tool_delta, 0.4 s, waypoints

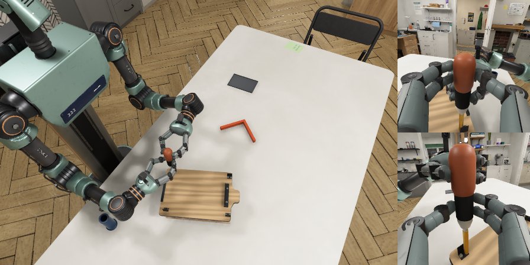R -160 885 463, 66 -1 75, 75 0 -66, 23, tips 0 -19 144, 12 20 146, -12 20 146. L -151 835 473, -37 5 -93, -93 -1 37, 27, tips 0 23 145, 12 -21 146, -12 -21 146. Base. Camera 1088, -4 83 56, 100 5 0

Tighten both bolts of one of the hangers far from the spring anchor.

R500500500500500500485t500530484i500475489m500474489 L500500500501500500485t500468484i500526489m500528487 B500500500
